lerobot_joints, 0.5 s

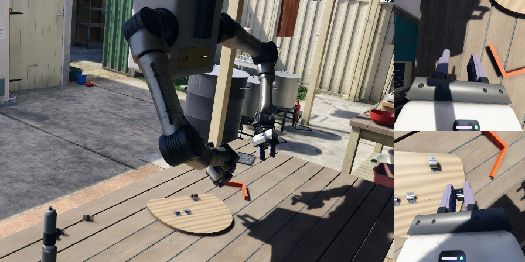R joints 39 16 -103 96 65 -43 -85, 206 87 130, -36 52 -78, 38 84 39, 19. L joints 31 77 -98 107 -134 -17 -52, 289 342 188, 46 -66 -59, -79 -1 -61, 39. Torso joints 570. Base. Camera 885 -1315 801, -47 83 -30, 84 53 13
{"right_j1.pos": 39.3, "right_j2.pos": 16.2, "right_j3.pos": -102.9, "right_j4.pos": 95.6, "right_j5.pos": 65.1, "right_j6.pos": -42.6, "right_j7.pos": -85.0, "right_grip.pos": 21, "left_j1.pos": 30.8, "left_j2.pos": 76.7, "left_j3.pos": -97.8, "left_j4.pos": 106.8, "left_j5.pos": -134.2, "left_j6.pos": -16.9, "left_j7.pos": -52.5, "left_grip.pos": 41, "t1.pos": 570.1, "forward.pos": 0.0, "left.pos": 0.0, "turn_left.pos": 0.0}

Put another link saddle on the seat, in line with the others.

{"right_j1.pos": 36.2, "right_j2.pos": 14.0, "right_j3.pos": -106.0, "right_j4.pos": 98.1, "right_j5.pos": 41.9, "right_j6.pos": -57.8, "right_j7.pos": -61.1, "right_grip.pos": 0, "left_j1.pos": 66.5, "left_j2.pos": 76.3, "left_j3.pos": -129.9, "left_j4.pos": 109.1, "left_j5.pos": -142.4, "left_j6.pos": 2.0, "left_j7.pos": -34.4, "left_grip.pos": 38, "t1.pos": 570.1, "forward.pos": 0.0, "left.pos": 0.0, "turn_left.pos": 0.0}
